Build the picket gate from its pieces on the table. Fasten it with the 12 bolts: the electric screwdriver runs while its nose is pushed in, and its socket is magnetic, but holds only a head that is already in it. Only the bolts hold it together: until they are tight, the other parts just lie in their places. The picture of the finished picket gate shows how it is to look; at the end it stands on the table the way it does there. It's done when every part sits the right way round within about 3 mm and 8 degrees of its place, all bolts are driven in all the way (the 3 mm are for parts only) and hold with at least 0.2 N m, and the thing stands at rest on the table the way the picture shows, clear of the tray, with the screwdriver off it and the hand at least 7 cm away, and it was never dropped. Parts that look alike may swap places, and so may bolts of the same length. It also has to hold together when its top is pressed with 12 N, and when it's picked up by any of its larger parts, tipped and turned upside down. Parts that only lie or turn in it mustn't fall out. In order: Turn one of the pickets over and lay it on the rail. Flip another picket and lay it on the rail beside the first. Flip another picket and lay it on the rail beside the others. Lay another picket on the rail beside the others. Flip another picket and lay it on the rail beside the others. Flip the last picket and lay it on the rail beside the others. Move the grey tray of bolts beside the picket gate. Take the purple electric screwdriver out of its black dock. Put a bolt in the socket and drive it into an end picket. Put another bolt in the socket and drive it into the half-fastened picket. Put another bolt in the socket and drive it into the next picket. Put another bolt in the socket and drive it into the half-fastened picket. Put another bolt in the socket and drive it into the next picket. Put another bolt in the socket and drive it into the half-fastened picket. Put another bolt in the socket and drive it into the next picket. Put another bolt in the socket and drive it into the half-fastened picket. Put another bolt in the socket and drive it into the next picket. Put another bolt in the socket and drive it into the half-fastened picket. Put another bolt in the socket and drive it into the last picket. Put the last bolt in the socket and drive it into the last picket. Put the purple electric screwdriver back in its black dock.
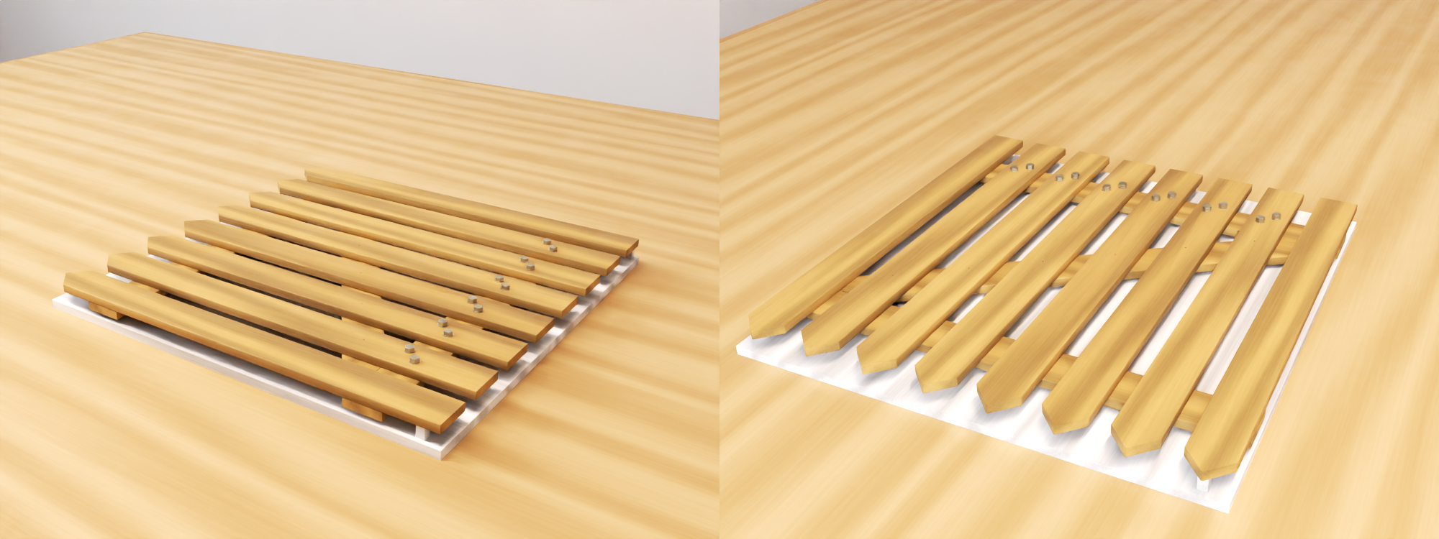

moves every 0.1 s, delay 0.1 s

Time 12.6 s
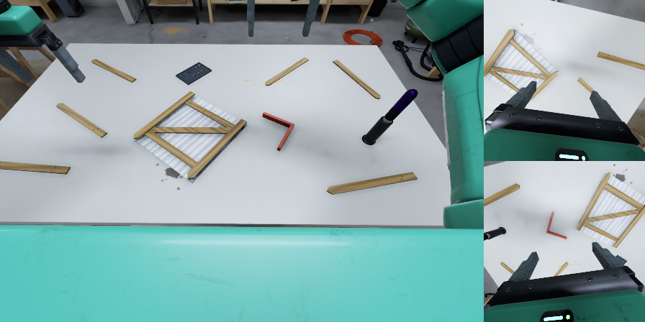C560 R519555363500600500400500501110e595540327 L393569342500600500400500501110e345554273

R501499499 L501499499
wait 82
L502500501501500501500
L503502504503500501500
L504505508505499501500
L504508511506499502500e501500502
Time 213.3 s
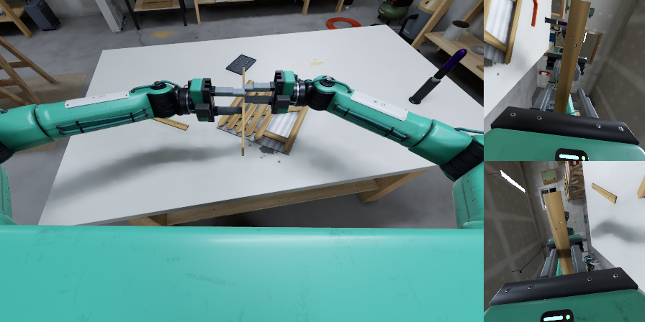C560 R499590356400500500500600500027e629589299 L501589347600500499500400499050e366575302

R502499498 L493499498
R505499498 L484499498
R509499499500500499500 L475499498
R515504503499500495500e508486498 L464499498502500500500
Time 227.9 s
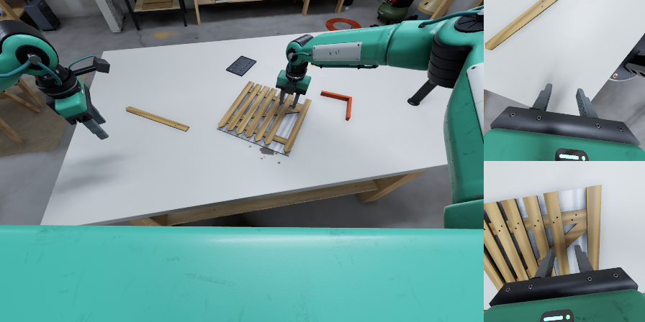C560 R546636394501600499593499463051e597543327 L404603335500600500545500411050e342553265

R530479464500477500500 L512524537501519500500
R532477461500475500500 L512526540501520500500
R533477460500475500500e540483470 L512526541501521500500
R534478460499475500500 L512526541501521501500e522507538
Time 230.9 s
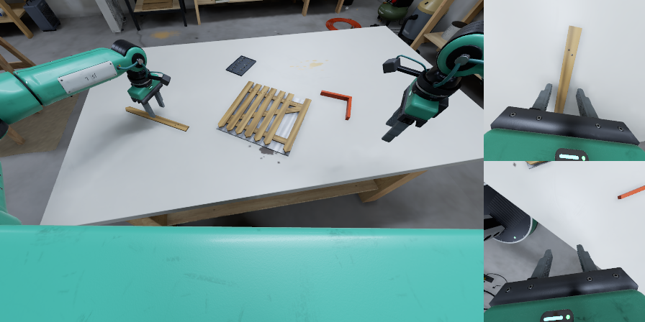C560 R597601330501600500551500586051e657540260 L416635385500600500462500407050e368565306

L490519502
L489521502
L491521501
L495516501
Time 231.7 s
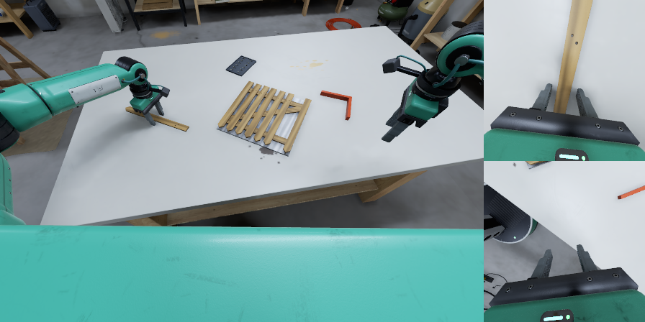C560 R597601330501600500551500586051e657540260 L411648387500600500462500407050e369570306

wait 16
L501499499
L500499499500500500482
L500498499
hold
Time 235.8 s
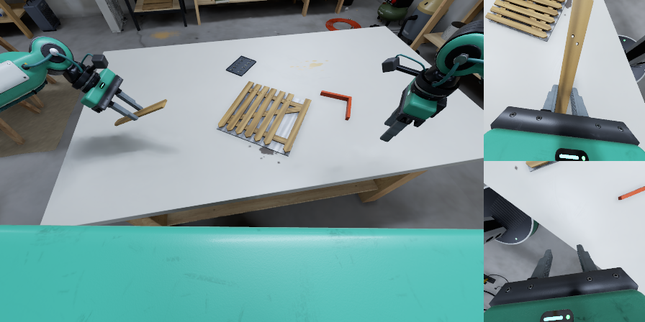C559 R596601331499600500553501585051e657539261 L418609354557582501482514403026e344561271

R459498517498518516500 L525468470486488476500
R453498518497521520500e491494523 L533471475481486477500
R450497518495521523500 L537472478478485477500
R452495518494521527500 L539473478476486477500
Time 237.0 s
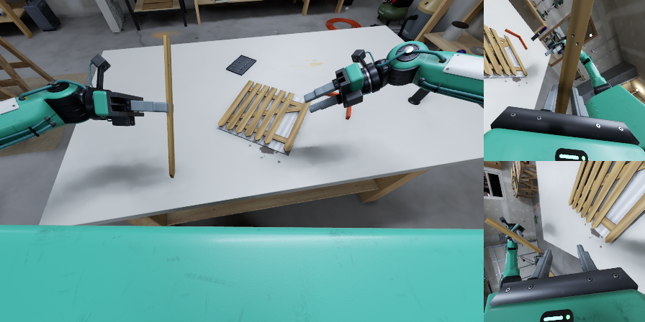C559 R543594350412548499547586521051e650548281 L461577329600504499502425434026e342564264

R468491511489504529500 L545517523472499499500
R464492508491503524500e483533522 L545520524472499500500
R458494505493501517500 L544519523473499501500
R454496502497501510500 L543517520476500501500
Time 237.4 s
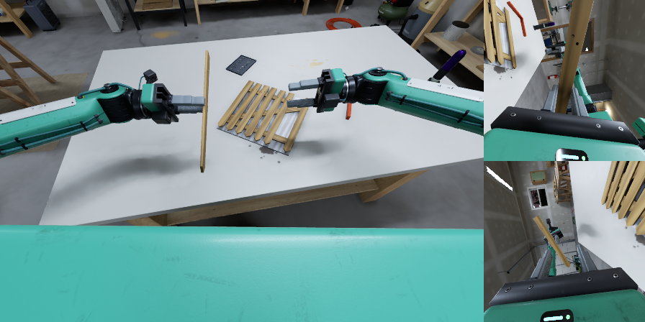C560 R529591355400510500510599503051e645564288 L479584338600499499499405470026e351571283

R453498500 L539513516481500501500
R455497500500500502500 L532507511488500501500
R461497499 L523503506494499501500
R471499498 L514501502
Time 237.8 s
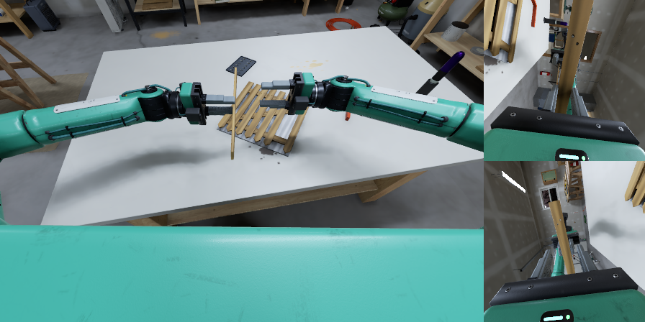C560 R510591356400500500500600500051e636571299 L496591345600500499500400498026e363575298

R480499498 L507500499
R489500499 L503499498
R495500500e496497505 L501499499
R499499500
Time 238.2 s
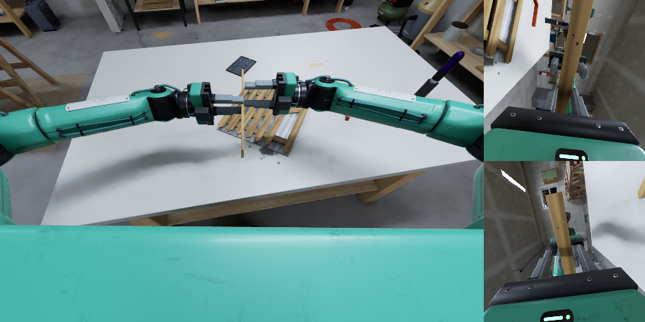C560 R500591356400500500500600500051e630574304 L500591346600500500500400500026e365576301

hold
hold
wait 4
R499500499500500500492
R498501499
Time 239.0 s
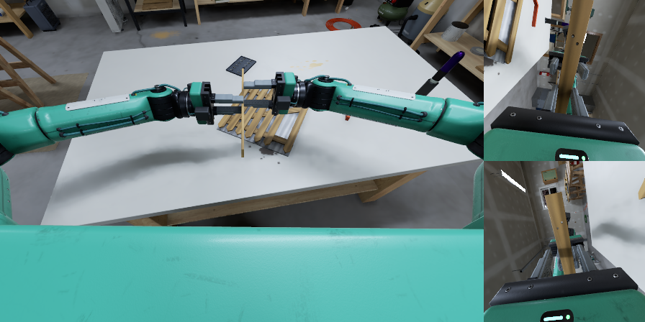C560 R500591356400500500500600500051e630572304 L500591346600500500500400499026e365576301

R497501499500500500477
hold
hold
hold
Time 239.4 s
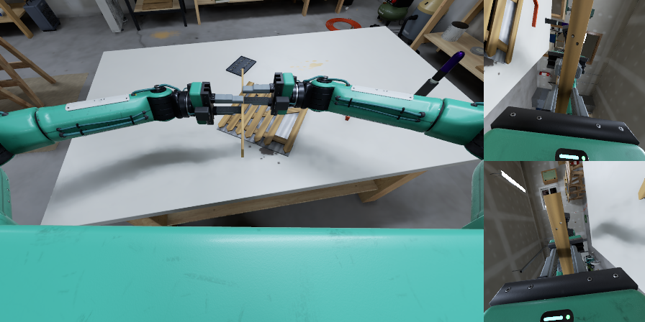C560 R499591356400500500500600500027e630573305 L500591346600500500500400500026e365576301

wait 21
L501499499500500499524
hold
hold
hold
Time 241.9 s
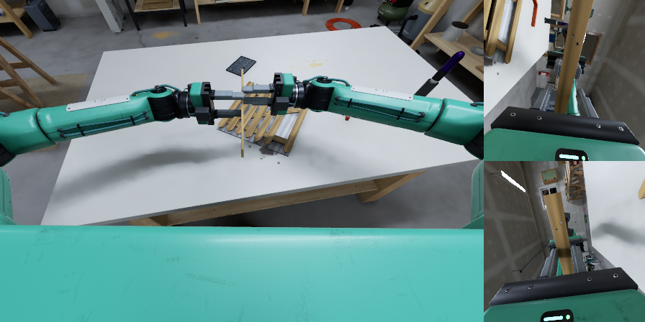C560 R499591356400500500500600500027e630573305 L500591346600500500500400500050e366576301

L498499498
L495499498
R502499498 L488499498
R506499498 L479499499
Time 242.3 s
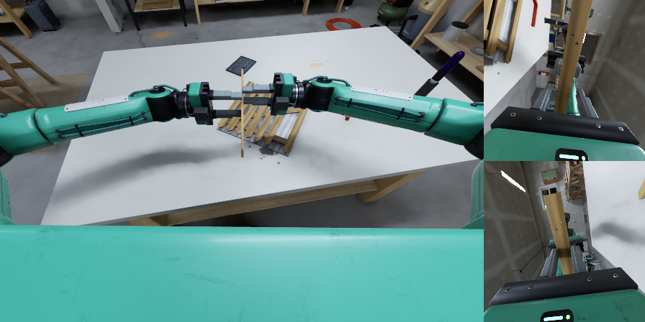C560 R499591356400500500500600500027e630573305 L499591346600500500500400500050e365576300

R511501499 L470499499501500500500
R517504503498500500500 L462498498503500500500
R523510509496500499500 L456498496507500500500
R527517516494500499500 L452500493511501500500e477491469
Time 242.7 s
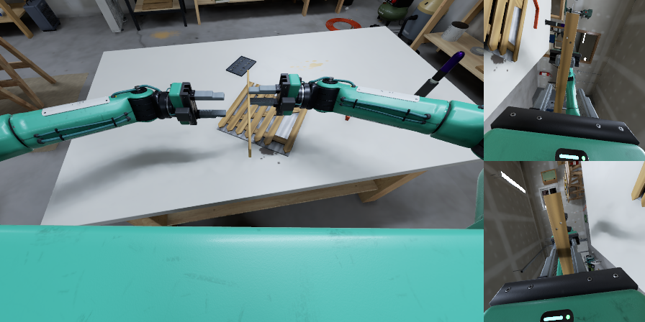C560 R505593357400500500500600498027e632573303 L485591346600500500500400497050e358574293

R529523522493501497500 L451502491515501502500
R530527527491501492500 L450502492519501504500
R530529528490501485500 L450503491520501508500
R531533528490501477500 L451505490520502514500
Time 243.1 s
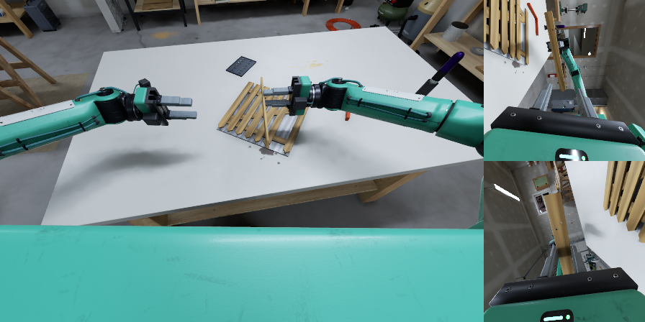C560 R517603367400508500508599486027e633571302 L464592343600504499504404474050e348570278

R531534527491502471500 L452506489520504520500
R530533527492503468500 L453507490519505525500
R529531525493504466500e474450523 L453508491518506528500
R528528521494504465500 L454508492517508529500
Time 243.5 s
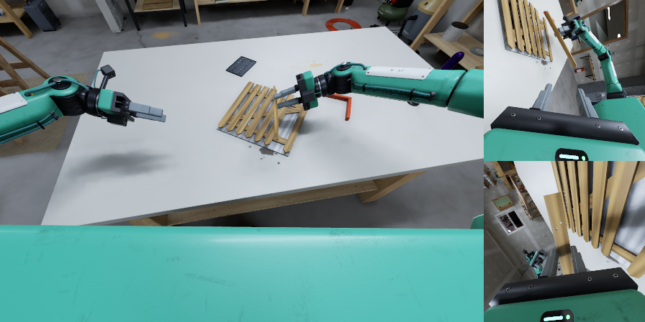C560 R530618379412547500546585473027e629557308 L444595339594534500529420448050e342562264

R527524518495504465500e466458521 L456507492515509530500
R525522515496504465500e466470518 L460507491512509532500
R523519513497504465500e465478518 L464505492509509532500
R523516512498504465500e462483518 L466503493508509533500
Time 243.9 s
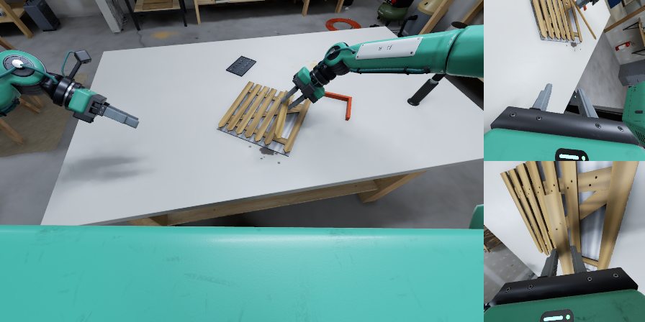C560 R541628387445584499578551464027e616539316 L426598335571571500550450429050e340556256

R522516512498504466500e462492518 L467504493506510533500e502492509
R520517511499504469500e465502518 L468504493505510533500
R516517509500503476500e471508515 L469501494504510532500
R510518504500502484500e480516511 L472501494502509529500
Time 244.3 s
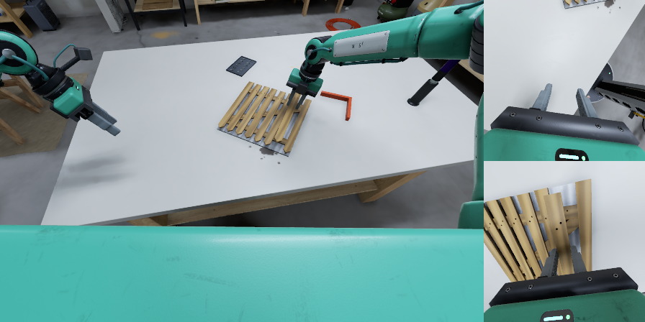C560 R550635392488599499590511458027e603535323 L411601333531595500555482419050e340553257

R505516501500501490500e489518507 L478499495501508524500
R502510500 L487498497501506517500
R501507498e500512502 L494499497500503510500
R501502498500500500500 L498499498
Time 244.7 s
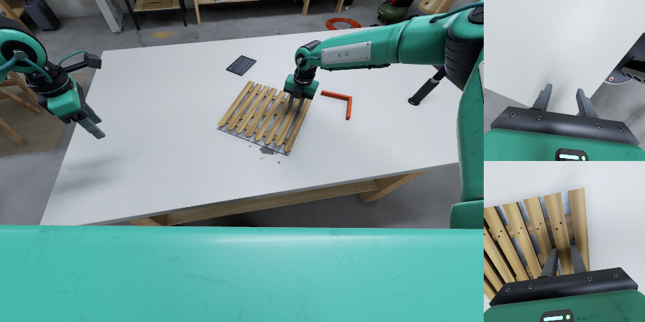C560 R552640393500600499590499457027e597539326 L403600332502600501550500413050e341551261

L500499499500501501500
R500499499
hold
hold
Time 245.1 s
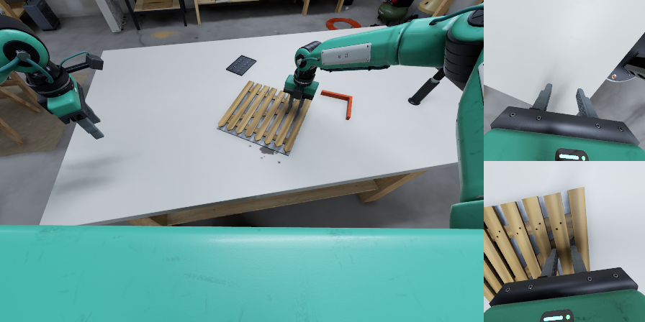C560 R552640393501600499590499457027e598540326 L402599331500600500549500413050e341551261

hold
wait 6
R500500500e501507501
R500502500
R501504500e501512501
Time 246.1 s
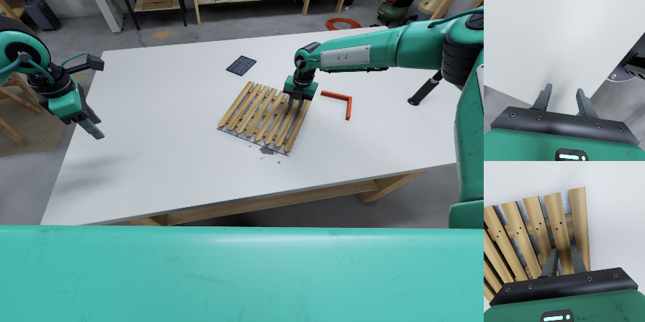C560 R552642393500600499590499457027e598542326 L402601332500600500549500413050e341552261

R500506500
R500506500500501500500
R500504500
R500503499
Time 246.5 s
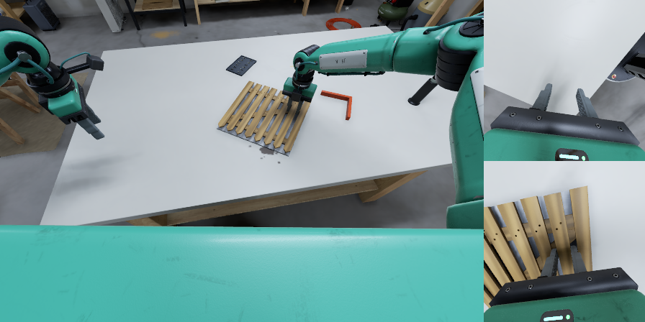C560 R552644394501600499590499456027e599545326 L402600331500600500549500413050e341551261

R500502499
R501503499
hold
hold
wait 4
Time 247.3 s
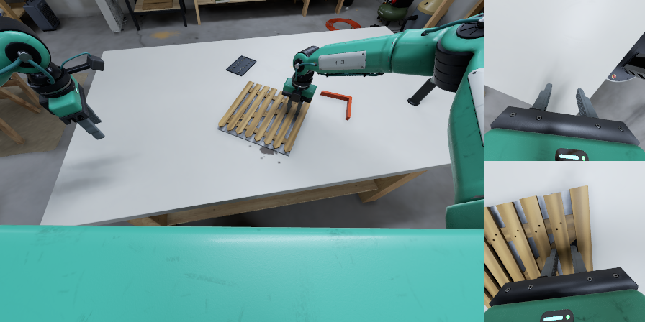C560 R552644394501600499590499456027e598545326 L402600332500600500549500413050e341551262

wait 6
R501502499
R502500499
R503500499
R503500499500500500505
R502500499500500500503
hold
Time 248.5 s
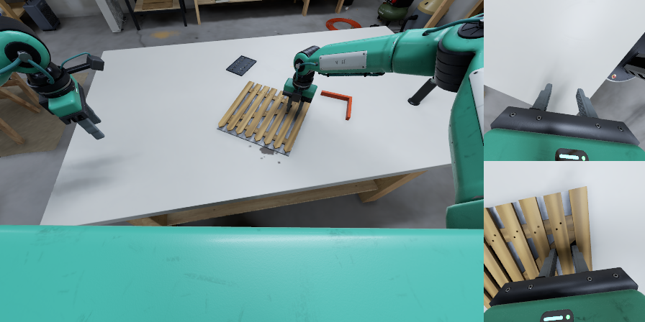C560 R552644394501600499590499456031e599545326 L402600332500600500549500413050e341551262

hold
hold
R501499499
R501498499
R500495499
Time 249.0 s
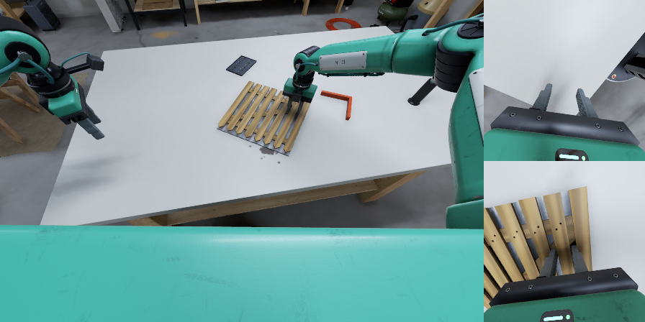C560 R552644394501600499590499456030e599545326 L402600331500600500549500413050e341551261

R500492499
R500489498
R500486498
R500486499
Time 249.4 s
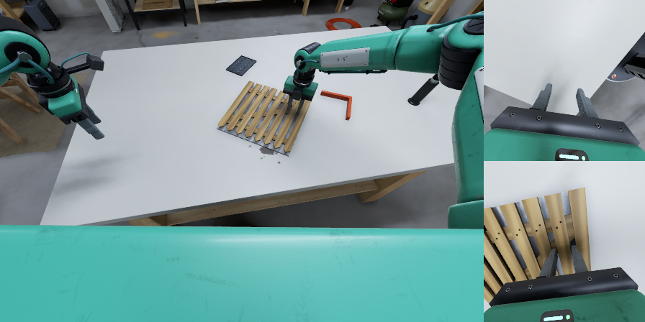C560 R552641393501600499590499456030e599544326 L402600331500600500549500413050e341551261

R501490499
R501494499
hold
hold
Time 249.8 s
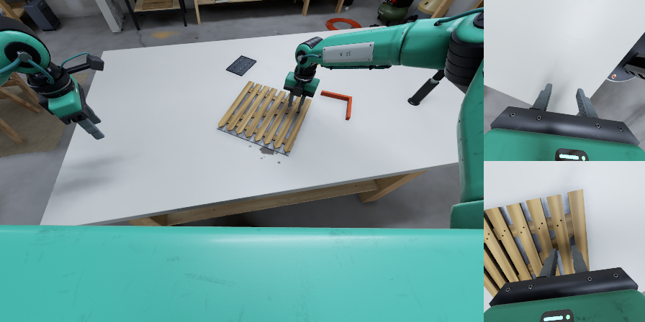C560 R552637394501600499590499456030e600541325 L402600331500600500549500413050e341551261

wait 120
R501499499500500500521
R503497496500498500500
R507494491500494500500
R514488482500488500500
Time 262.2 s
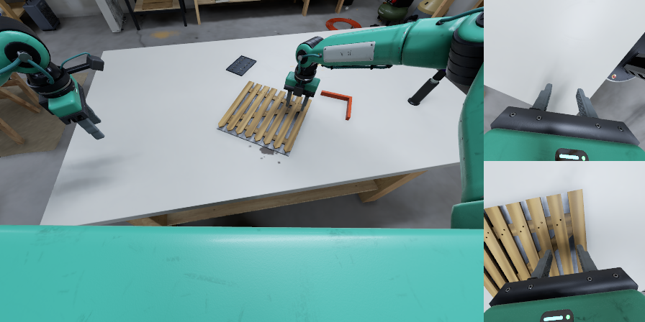C560 R553637393501600499591499458051e600541325 L402600331500600500549500413050e341551261

R521483473500482501500e535495482
R527478465500477501500
R531477459500474500500
R531476456500472500500
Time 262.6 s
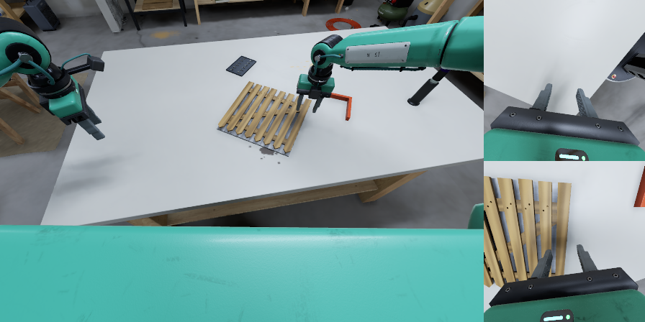C560 R561630381500600500599500485051e614538317 L402600331500600500549500413050e341551261

R531476455500471500500
R531476455499471500500
R531476455499471500500
R530475456499471500500
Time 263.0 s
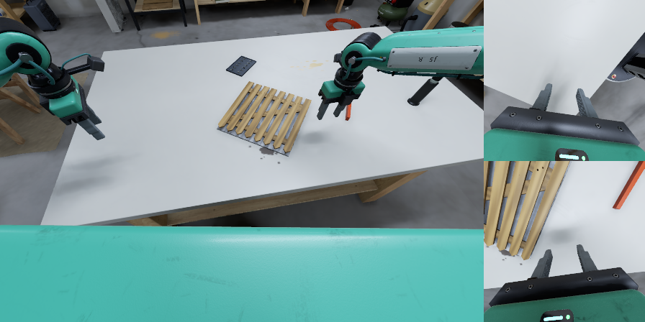C560 R574620363500600500597500526051e632532302 L402600332500600500549500413050e341551262

R530475458499471500500
R529475459499471500500
R530476459499472499500e530515452
R529477460499474499500
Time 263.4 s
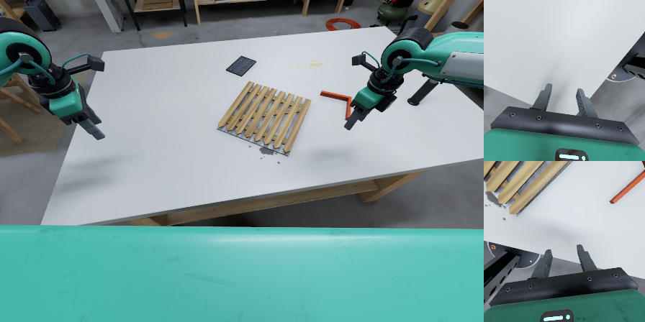C560 R586610346500600500577500563051e647533282 L402600332500600500549500413050e341551262

R527479463499476500500
R521483472499481500500
R515489481499487500500
R508494490499493499500
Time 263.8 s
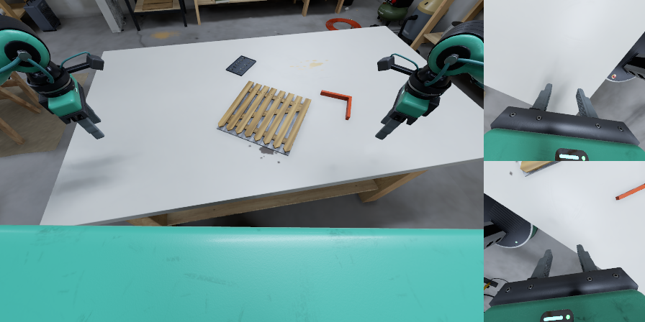C559 R596602333500600500554499584051e656539263 L402599332500600500549500413050e341551262

hold
hold
hold
hold
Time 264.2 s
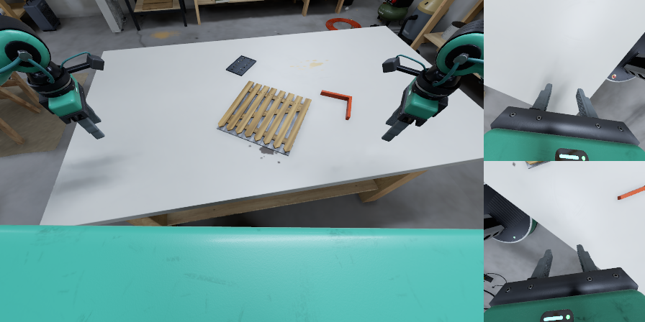C560 R598601331501600500551500586051e657540260 L402600332500600500549500413050e341551262

hold
B501499498
B504498490
B508495480
B512492468
B516489458
